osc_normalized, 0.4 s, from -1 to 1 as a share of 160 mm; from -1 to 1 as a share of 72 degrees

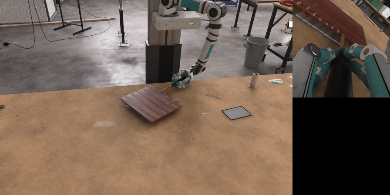R 409 -8 55, 52 -83 -18, -83 -46 -30, 27, tips 0 -21 147, 19 -7 146, 12 17 146, -13 18 147, -21 -7 147. Base. Camera 1743 -398 864, -82 11 -56, 14 99 0

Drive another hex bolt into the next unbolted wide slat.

[0.010, -0.012, -0.024, 0.000, 0.000, 0.000, 0.85, 0.000, 0.000, 0.000, 0.000, 0.000, 0.000, 0.000, 0.000, 0.000, 0.000, 0.000, 0.000, 0.000, 0.000, 0.000, 0.000, 0.000, 0.000]
